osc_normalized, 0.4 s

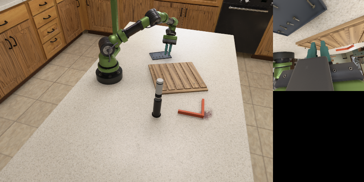R 317 295 65, 2 -67 -75, 100 3 0, 14. Camera 465 -930 772, -22 72 -66, 95 30 1

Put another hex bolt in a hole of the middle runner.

[-0.210, 0.276, -0.098, -0.335, -0.073, 0.443, 0.70]
